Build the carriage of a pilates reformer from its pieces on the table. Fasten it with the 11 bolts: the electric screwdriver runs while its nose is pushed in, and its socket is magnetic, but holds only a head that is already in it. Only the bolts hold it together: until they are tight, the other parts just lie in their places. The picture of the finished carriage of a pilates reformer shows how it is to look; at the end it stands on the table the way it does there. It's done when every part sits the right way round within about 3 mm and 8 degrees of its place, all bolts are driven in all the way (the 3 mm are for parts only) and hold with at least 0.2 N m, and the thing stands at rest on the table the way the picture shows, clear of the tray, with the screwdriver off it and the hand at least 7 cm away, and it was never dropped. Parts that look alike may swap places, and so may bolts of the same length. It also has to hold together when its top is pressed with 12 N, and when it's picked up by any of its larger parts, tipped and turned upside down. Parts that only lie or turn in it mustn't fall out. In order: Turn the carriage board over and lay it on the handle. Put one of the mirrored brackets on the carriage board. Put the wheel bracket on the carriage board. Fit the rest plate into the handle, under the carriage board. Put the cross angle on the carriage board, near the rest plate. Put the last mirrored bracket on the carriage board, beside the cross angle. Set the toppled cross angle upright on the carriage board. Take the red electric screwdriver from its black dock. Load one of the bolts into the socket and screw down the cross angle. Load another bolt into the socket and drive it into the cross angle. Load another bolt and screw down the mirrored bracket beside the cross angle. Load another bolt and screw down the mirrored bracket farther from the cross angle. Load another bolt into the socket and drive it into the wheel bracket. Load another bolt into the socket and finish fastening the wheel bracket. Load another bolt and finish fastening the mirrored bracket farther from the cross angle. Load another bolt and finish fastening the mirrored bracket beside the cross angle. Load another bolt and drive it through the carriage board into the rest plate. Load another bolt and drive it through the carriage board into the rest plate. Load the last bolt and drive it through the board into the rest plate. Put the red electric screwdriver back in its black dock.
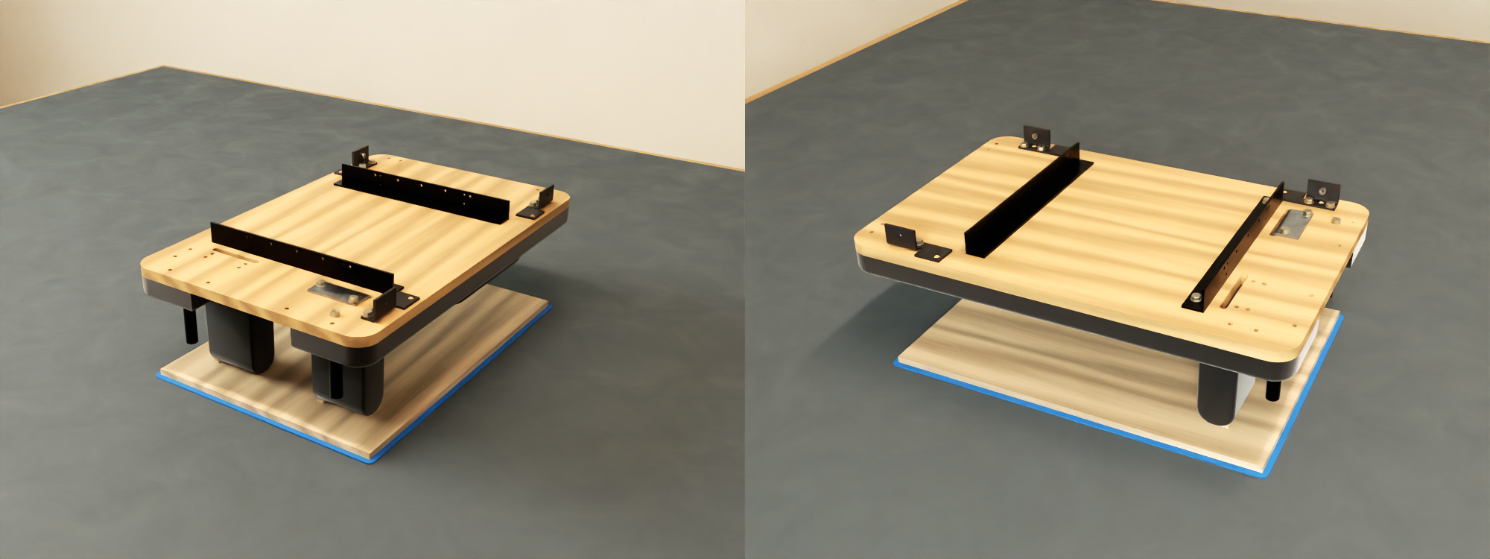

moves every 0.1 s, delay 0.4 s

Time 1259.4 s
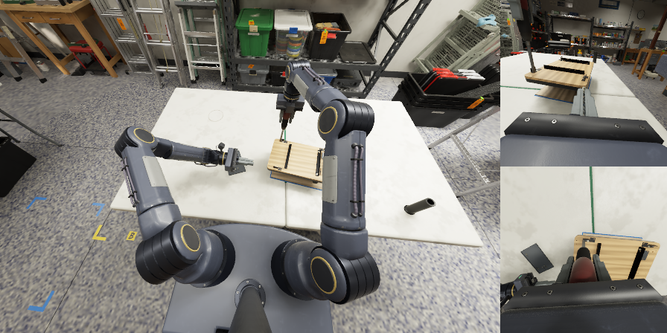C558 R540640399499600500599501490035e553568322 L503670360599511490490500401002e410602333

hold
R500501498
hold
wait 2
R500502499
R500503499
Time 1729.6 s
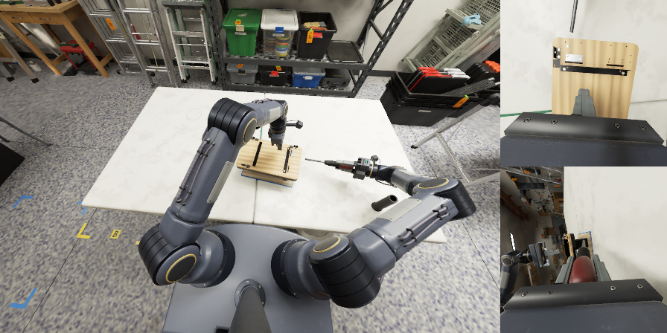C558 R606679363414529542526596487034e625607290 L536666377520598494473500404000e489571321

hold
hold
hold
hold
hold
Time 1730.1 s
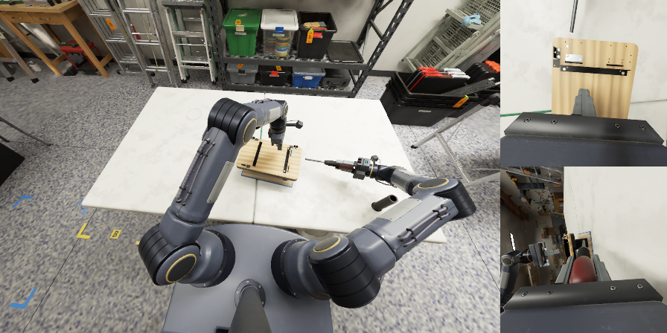C558 R606679363414529542526596487034e625607290 L536666377520598494473500404000e489571321

hold
hold
hold
hold
hold
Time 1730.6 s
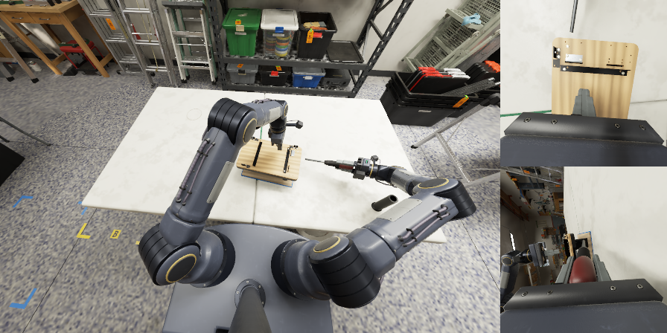C558 R606679363414529542526596487034e625607290 L536666377520598494473500404000e489571321

hold
hold
hold
hold
hold
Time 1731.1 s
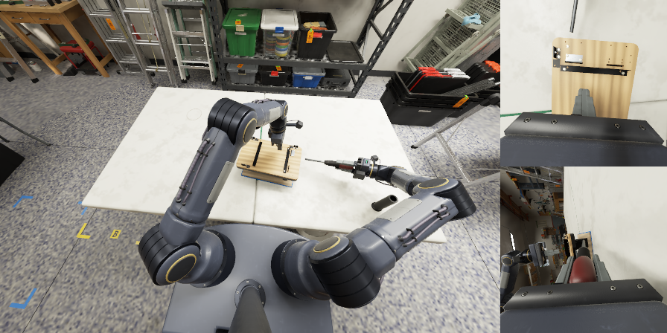C558 R606679363414529542526596487034e625607290 L536666377520598494473500404000e489571321

hold
hold
hold
hold
hold
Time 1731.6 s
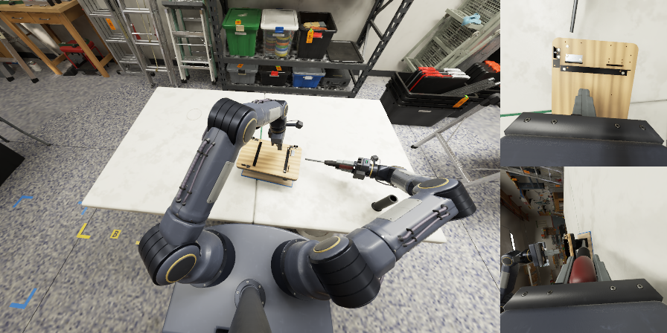C558 R606679363414529542526596487034e625607290 L536666377520598494473500404000e489571321

hold
hold
hold
hold
hold
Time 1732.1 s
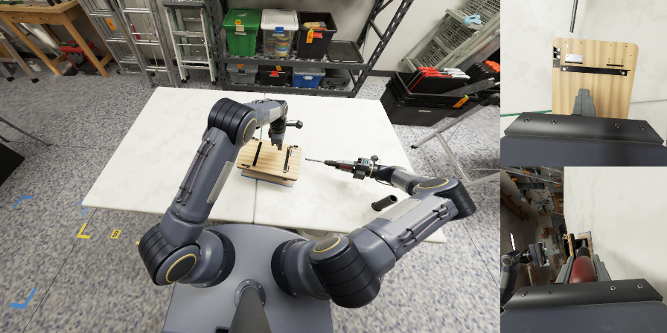C558 R606679363414529542526596487034e625607290 L536666377520598494473500404000e489571321

hold
hold
hold
hold
hold
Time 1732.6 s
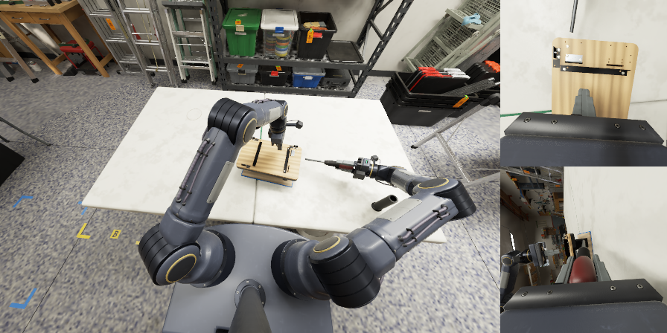C558 R606679363414529542526596487034e625607290 L536666377520598494473500404000e489571321

hold
hold
hold
hold
hold
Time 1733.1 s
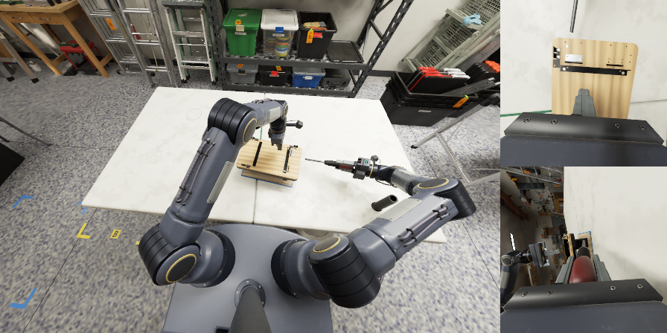C558 R606679363414529542526596487034e625607290 L536666377520598494473500404000e489571321

hold
hold
hold
hold
hold
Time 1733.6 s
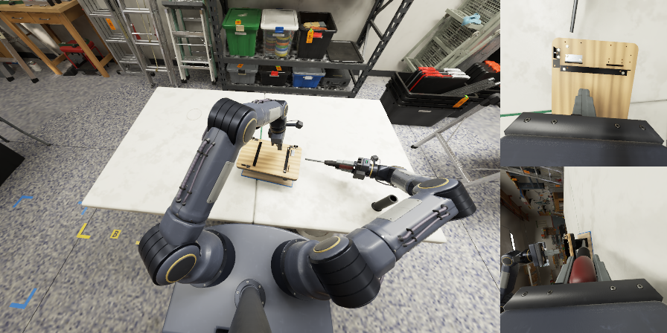C558 R606679363414529542526596487034e625607290 L536666377520598494473500404000e489571321

hold
hold
hold
hold
hold
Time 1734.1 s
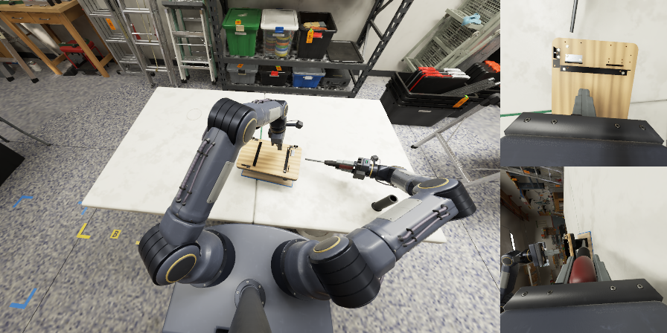C558 R606679363414529542526596487034e625607290 L536666377520598494473500404000e489571321

hold
hold
hold
hold
hold
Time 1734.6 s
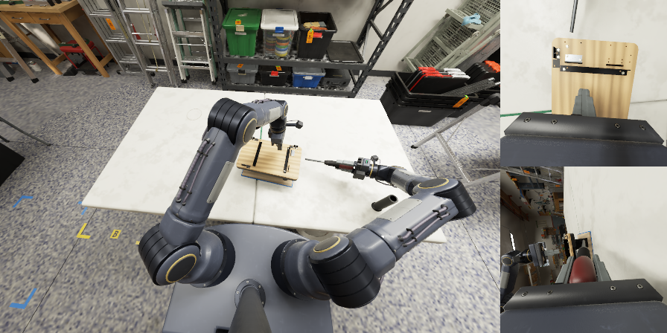C558 R606679363414529542526596487034e625607290 L536666377520598494473500404000e489571321

hold
hold
hold
hold
hold
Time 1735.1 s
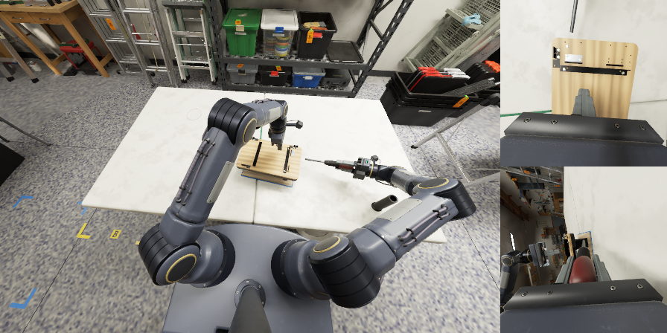C558 R606679363414529542526596487034e625607290 L536666377520598494473500404000e489571321

hold
hold
hold
hold
hold
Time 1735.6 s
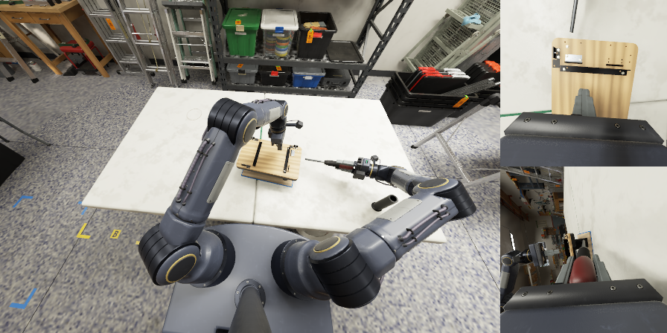C558 R606679363414529542526596487034e625607290 L536666377520598494473500404000e489571321

hold
hold
hold
hold
hold
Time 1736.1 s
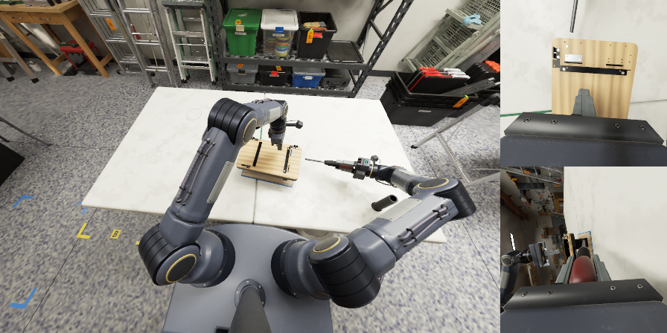C558 R606679363414529542526596487034e625607290 L536666377520598494473500404000e489571321

hold
hold
hold
hold
hold
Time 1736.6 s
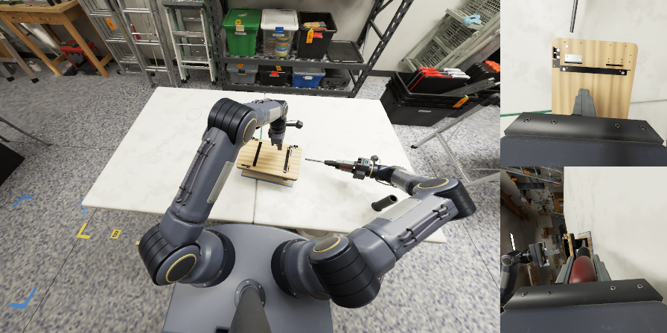C558 R606679363414529542526596487034e625607290 L536666377520598494473500404000e489571321

hold
hold
hold
hold
hold
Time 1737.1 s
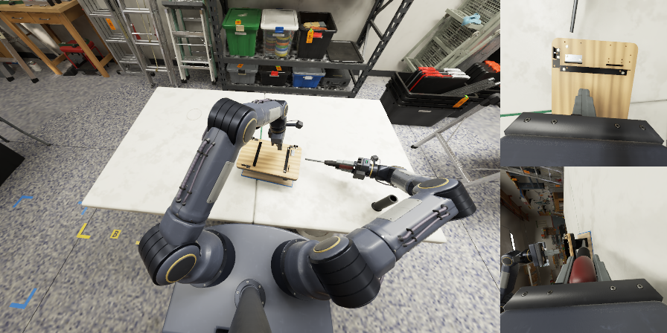C558 R606679363414529542526596487034e625607290 L536666377520598494473500404000e489571321

R498490501499499497500 L490500500501500502500
R496477503498497492500 L479501502502500506500
R494464504497496487500 L467501503503500509500
R492457505496496483500 L458502504503500512500
R489456506495496481500 L453503506504500513500
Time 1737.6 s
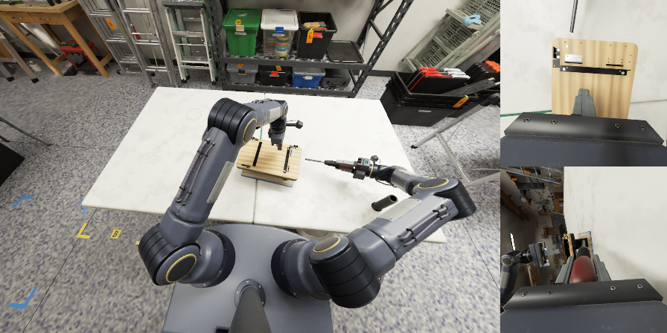C558 R606679363414529542526596487034e625607290 L536666377520598494473500404000e489571321

R487456508494495481500 L452505506504500514500
R484458508494495481500 L454505506504500513500
R481458510495495481500 L457505505504500513500
R477461510495495480500 L464506504503500511500
R473465510494495479500 L473509503502500508500
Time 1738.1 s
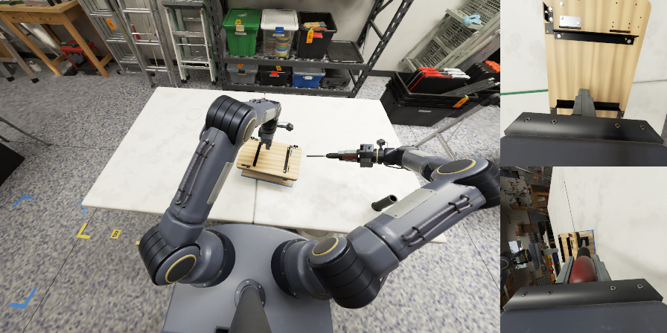C558 R604664365421549536547587484034e618582291 L521668379505600498473500404000e488568319

R468471512494495478500 L483510503502500505500
R463476514494494477500 L492510501
R459481513494494477500 L497507499
R457483512494494477500
R459488511494494477500
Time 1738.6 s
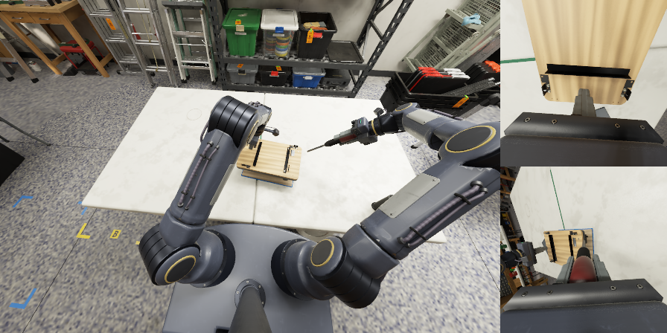C558 R592642371444580521579559481034e600559292 L498672382482598505473500404000e490568318

R462494510494495479500
R469501508496496484500
R478505505498497489500
R488504501
R495501500499500499500
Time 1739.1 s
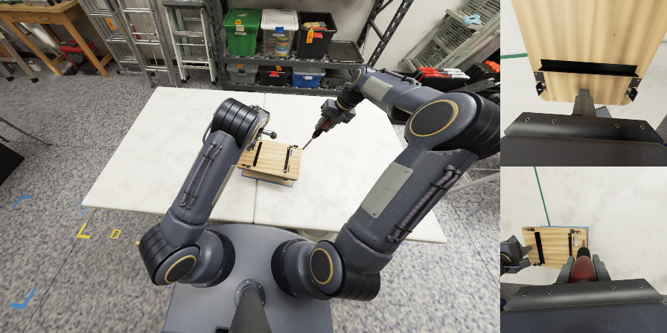C558 R572633378482598506597519486034e578551299 L497675382480598506473500404000e491570319

hold
R499499499500500500500
hold
hold
hold
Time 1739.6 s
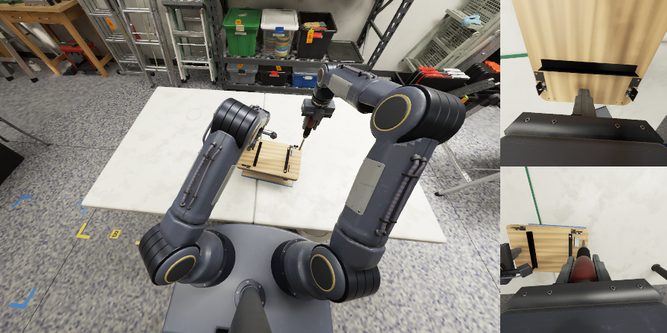C558 R564632376499600501599501490034e569549300 L498673378480598506473501404000e493567314

hold
hold
hold
hold
hold
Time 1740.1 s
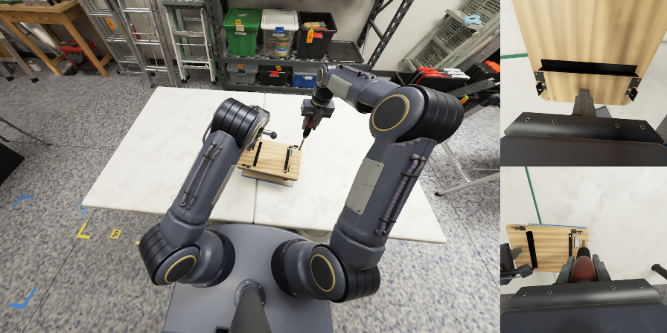C558 R564632376499600501599501490034e569550301 L498673378480598506473501404000e493567315

R499498499500500499500
hold
hold
hold
hold
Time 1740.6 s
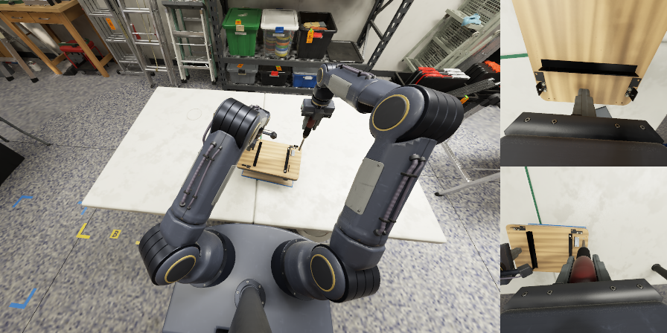C558 R564632376499600501599501490034e569550301 L498673378480598506473501404000e493567314

hold
hold
hold
hold
hold
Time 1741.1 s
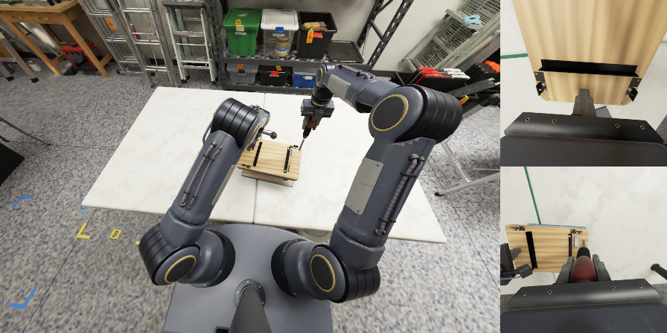C558 R564632376500600501599500490034e568550301 L498673378480598506473501404000e493567314

hold
hold
hold
hold
hold
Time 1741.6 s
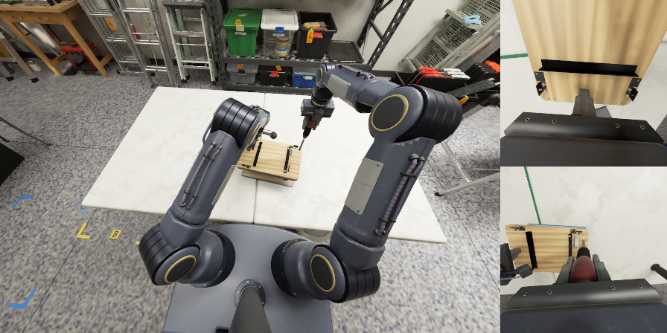C558 R564632376500600501599500490034e569550301 L498673378480598506473501404000e493567314

hold
hold
hold
hold
hold
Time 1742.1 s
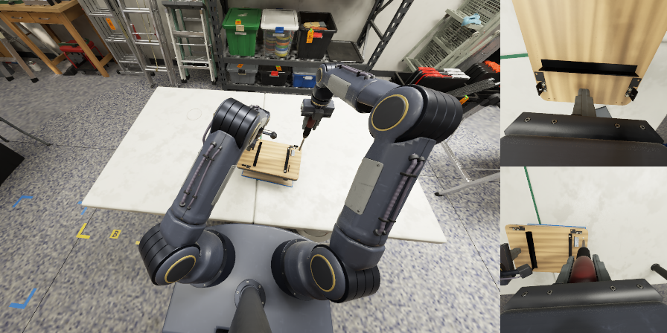C558 R564632376500600501599500490034e569550301 L498673378480598506473501404000e493567314

hold
hold
hold
hold
hold
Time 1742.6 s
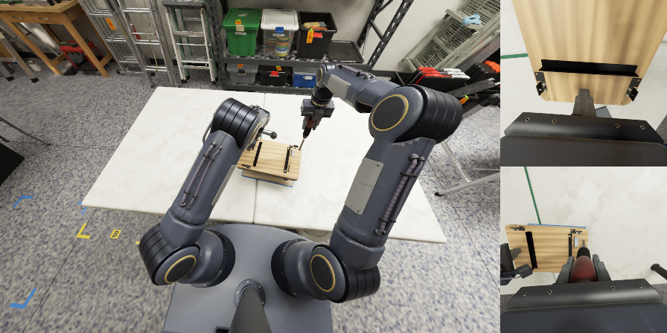C558 R564632376500600501599500490034e569550301 L498673378480598506473501404000e493567314

hold
hold
hold
hold
hold
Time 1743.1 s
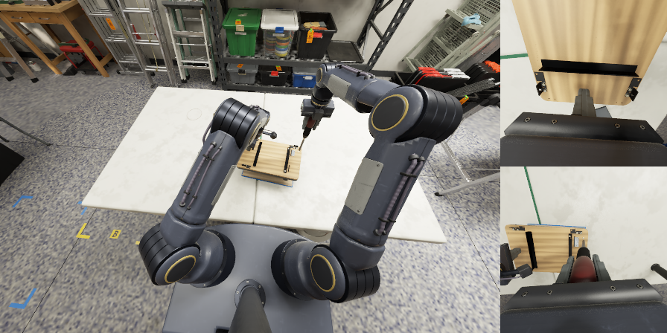C558 R564632376500600501599500490034e569550301 L498673378480598506473501404000e493567314

hold
hold
hold
hold
hold
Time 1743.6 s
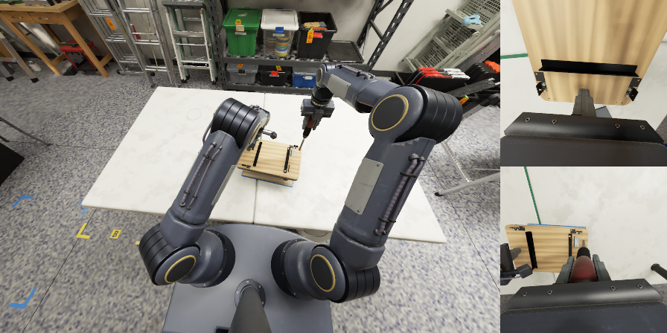C558 R564632376500600501599500490034e569550301 L498673378480598506473501404000e493567314

hold
hold
hold
hold
hold
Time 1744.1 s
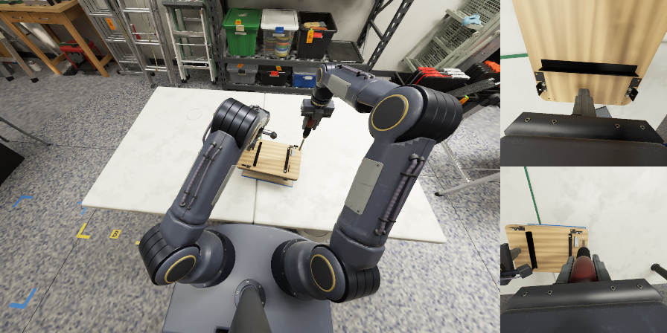C558 R564632376500600501599500490034e569550301 L498673378480598506473501404000e493567314

hold
hold
hold
hold
hold
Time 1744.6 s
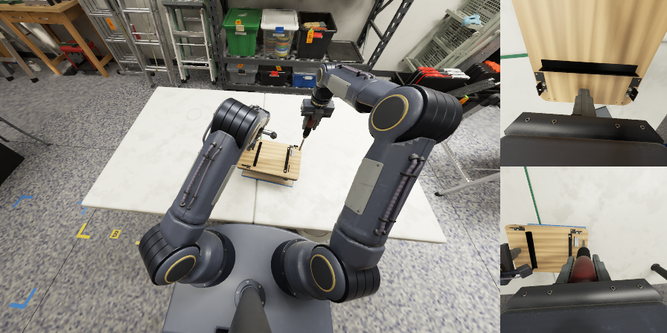C558 R564632376500600501599500490034e569550301 L498673378480598506473501404000e493567314

hold
hold
hold
hold
hold
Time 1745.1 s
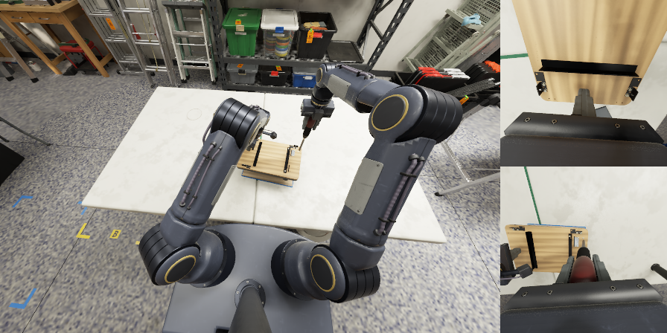C558 R564632376500600501599500490034e569550301 L498673378480598506473501404000e493567314

hold
hold
hold
hold
hold
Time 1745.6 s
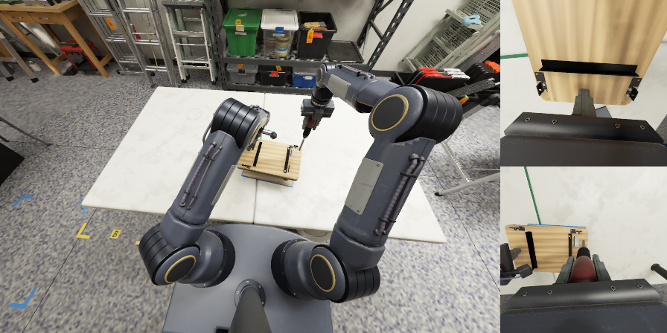C558 R564632376500600501599500490034e569550301 L498673378480598506473501404000e493567314

hold
hold
hold
hold
hold
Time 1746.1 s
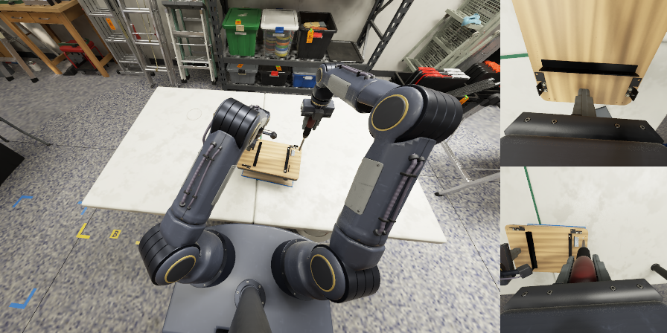C558 R564632376500600501599500490034e569550301 L498673378480598506473501404000e493567314

hold
hold
hold
hold
hold
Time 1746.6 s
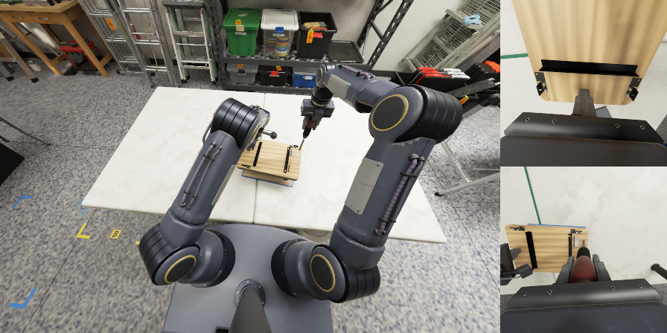C558 R564632376500600501599500490034e569550301 L498673378480598506473501404000e493567314

hold
hold
hold
hold
hold
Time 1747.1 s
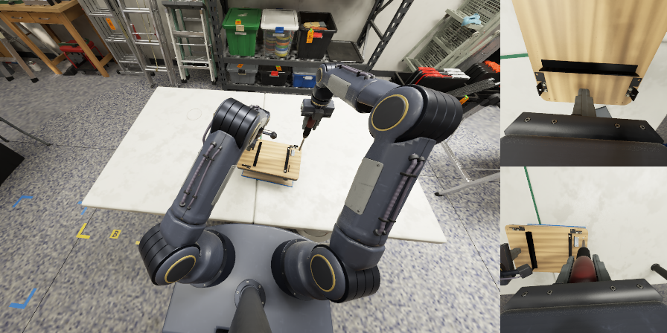C558 R564632376500600501599500490034e569550301 L498673378480598506473501404000e493567314

hold
hold
hold
hold
hold
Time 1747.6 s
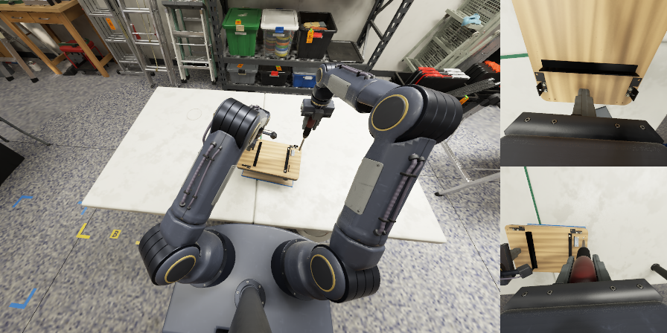C558 R564632376500600501599500490034e569550301 L498673378480598506473501404000e493567314

hold
hold
hold
hold
hold
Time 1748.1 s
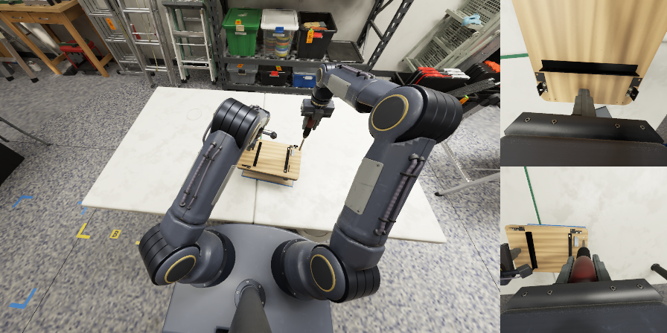C558 R564632376500600501599500490034e569550301 L498673378480598506473501404000e493567314

hold
hold
hold
hold
hold
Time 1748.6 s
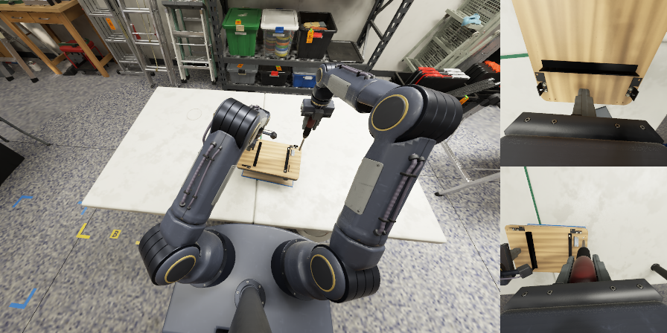C558 R564632376500600501599500490034e569550301 L498673378480598506473501404000e493567314

hold
hold
hold
hold
hold
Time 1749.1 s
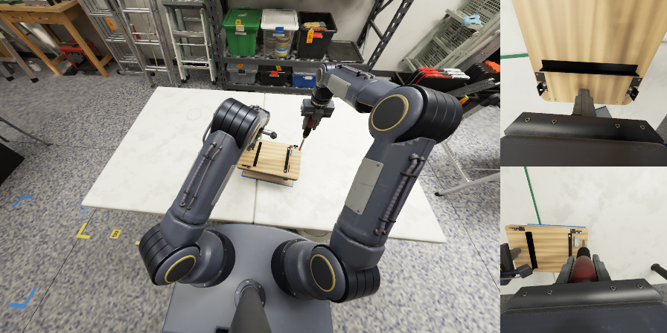C558 R564632376500600501599500490034e569550301 L498673378480598506473501404000e493567314

hold
hold
hold
hold
hold
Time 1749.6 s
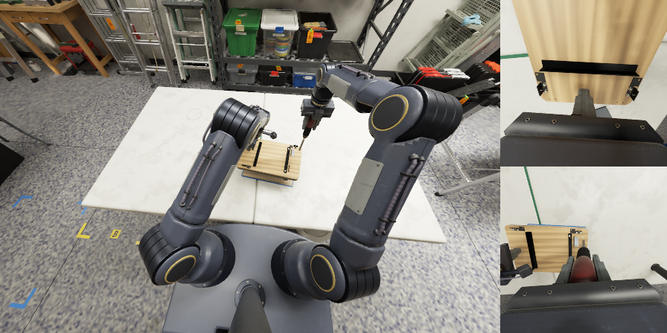C558 R564632376500600501599500490034e569550301 L498673378480598506473501404000e493567314

hold
hold
hold
hold
hold
